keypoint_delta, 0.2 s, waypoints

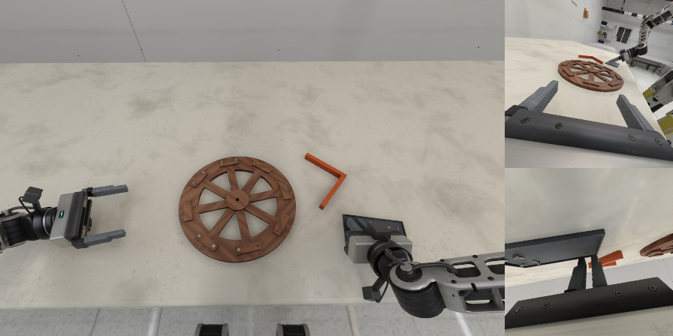R 250 523 224, 0 63 78, -100 0 -1, 11. L -308 483 241, 96 11 27, 27 0 -96, 109. Base. Head 0 53. Camera 548, 0 80 60, 100 0 0

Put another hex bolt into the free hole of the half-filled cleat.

R502499499495500501495500500 B500500500 E500500
